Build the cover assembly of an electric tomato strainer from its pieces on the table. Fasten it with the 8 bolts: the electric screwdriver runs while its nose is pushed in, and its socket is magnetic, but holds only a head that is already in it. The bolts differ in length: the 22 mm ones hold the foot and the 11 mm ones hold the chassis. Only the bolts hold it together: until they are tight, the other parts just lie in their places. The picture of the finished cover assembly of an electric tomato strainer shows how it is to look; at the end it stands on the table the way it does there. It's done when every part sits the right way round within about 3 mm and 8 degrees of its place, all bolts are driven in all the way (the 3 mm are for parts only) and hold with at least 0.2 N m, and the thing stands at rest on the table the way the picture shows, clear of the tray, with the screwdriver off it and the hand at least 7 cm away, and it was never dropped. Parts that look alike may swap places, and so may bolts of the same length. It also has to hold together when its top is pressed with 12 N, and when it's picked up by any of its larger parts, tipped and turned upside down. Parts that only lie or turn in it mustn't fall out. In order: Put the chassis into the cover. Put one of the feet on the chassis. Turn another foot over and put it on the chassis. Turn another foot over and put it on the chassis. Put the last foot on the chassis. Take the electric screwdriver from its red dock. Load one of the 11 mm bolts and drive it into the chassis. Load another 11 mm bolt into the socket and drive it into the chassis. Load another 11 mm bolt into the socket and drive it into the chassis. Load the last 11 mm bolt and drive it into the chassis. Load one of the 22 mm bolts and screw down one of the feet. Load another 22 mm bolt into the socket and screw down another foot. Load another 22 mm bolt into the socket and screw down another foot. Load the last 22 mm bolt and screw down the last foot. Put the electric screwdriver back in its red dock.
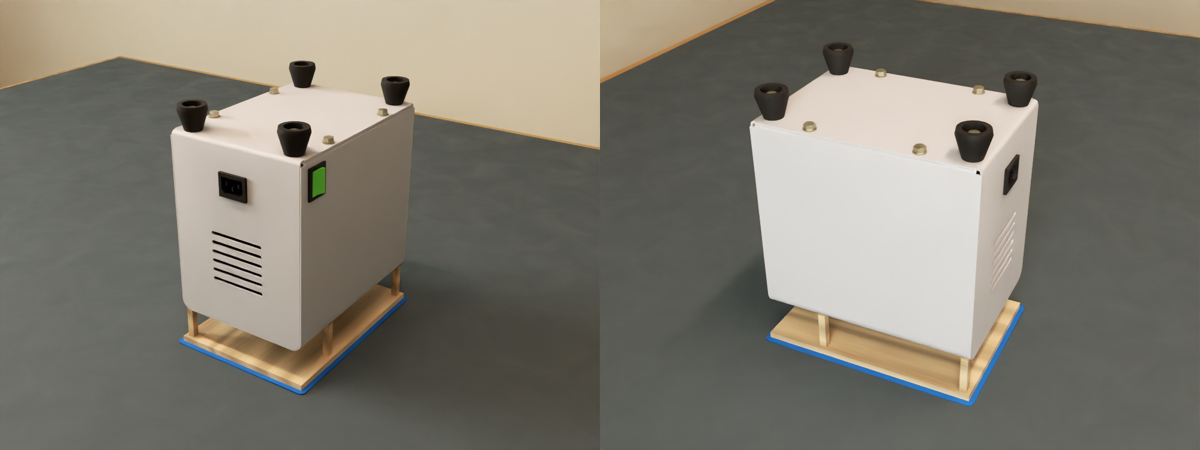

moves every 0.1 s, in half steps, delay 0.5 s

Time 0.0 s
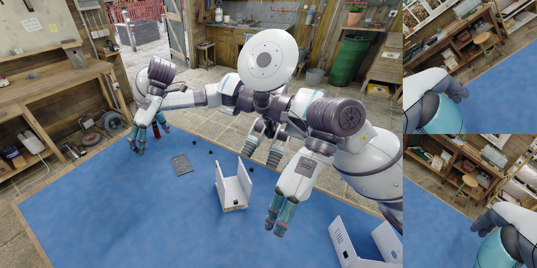C540 R449617384500600500439500421119t521487652i530630654m506630655e416634480 L547619314500600500561500579119t521514652i530370654m506370654e645641313

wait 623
R500498500 L500498500
R500490500e501488504 L500490500
R502480501e501476509 L502482501
R501472503e503466511 L501472503
R501466503e503460511 L501466503
R499458502e503454509 L500458500
R500450500e503446509 L500452500
R500444500e505440510 L500444500e494452505
R502438501e505434510 L500438500e496446505
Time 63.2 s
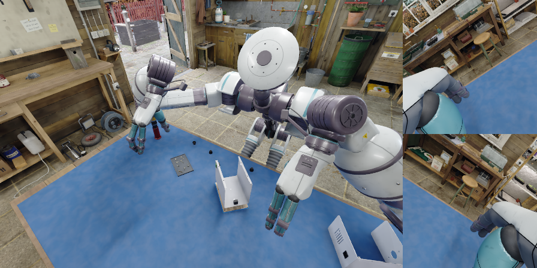C540 R449614384500600500439500421119t521487652i530630654m506630655e416629481 L547616314500600500561500579119t521514652i530370654m506370654e645637314

R500432500497500501500e507428511 L500432500497500501500e500438508
R500428500e507424513 L501426503e501432509
R501424503e509420511 L501424503e499428510
R501420503e511416512 L500420500e500426515
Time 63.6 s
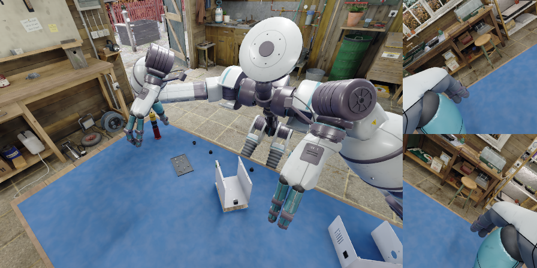C540 R449604384500600500439500421119t521487652i530630654m506630655e417617483 L547606314500600500561500579119t521514652i530370654m506370654e645627314

R500418500e512412514 L500420500e501424517
R500418500e514410517 L501418503e502424521
R501418503e515412519 L501418503e504424526
R501420503497500501500e518414522 L501422503499500502500e507424532
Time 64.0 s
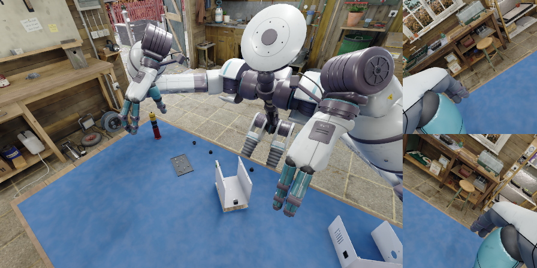C540 R449591384499600499439499421119t521487652i530630654m506630655e418605484 L547593314500600499561501579119t521514652i530370654m506370654e644616315

R501426503e521416526 L501424503e511428537
R502432501e523420526 L502430501e510432543
R502438501e528426525 L502438501e510440549
R500446500e531436527 L500448500e508448555
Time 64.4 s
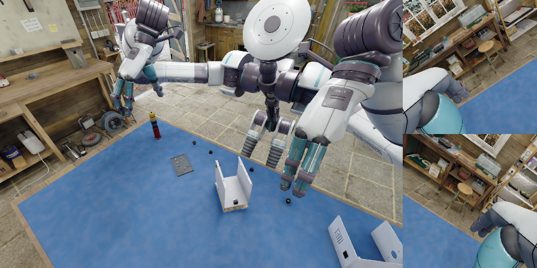C540 R449571384499600499439499421119t521487652i530630654m506630655e420581487 L547573315500600499561501579119t521514652i530370654m506370654e644595316

R498456499e534448525 L498456499e507458559
R498468499e537460522 L499466497e504470562
R497478497e538472518 L497478497e499484565
R497488497503500499500e539484514 L497490497501500498500e495494563
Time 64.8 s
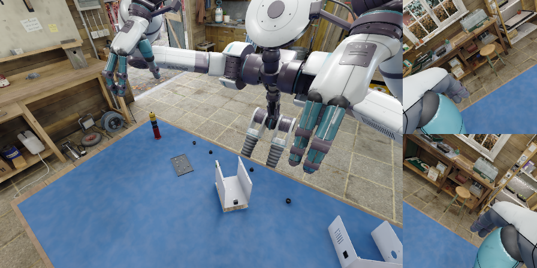C540 R450555384499600499439498421119t521487652i530630654m506630655e422563492 L548557315499600499561502579119t521514652i530370654m506370654e647579319

R497500495e539496510 L495498494e491504562
R496508492e536508507 L495508494501500498500e488514557
R497510495e532512506 Le490514551
Re530510505 L498504499501498498500e494506544
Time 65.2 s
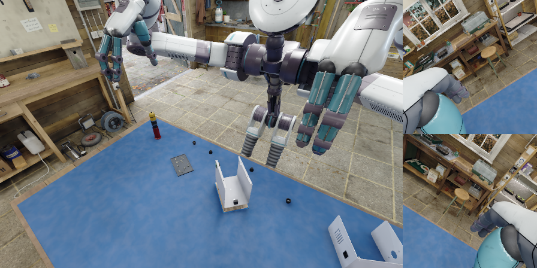C540 R449547384499600498439498421119t521487652i530630654m506630655e424552496 L548548315499600499561502579119t521514652i530370654m506370654e648570321

Re524504505 Le497500535
hold
hold
R498506499503500499500
